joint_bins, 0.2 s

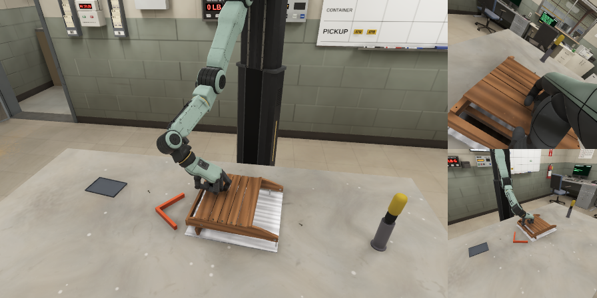R joints -15 37 39 39 -89 -105, 562 259 77, -10 2 -99, -44 90 6, 30, tips 22 22 129, 22 90 131, 8 52 87, -14 49 76. Torso joints 764. Base. Camera 1147 823 768, -64 -56 -53, -65 76 -1

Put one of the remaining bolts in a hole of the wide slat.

133 128 124 140 128 117 66 128 128 128 128 128 128 128 128 128 128 128 128 128 128 128 128
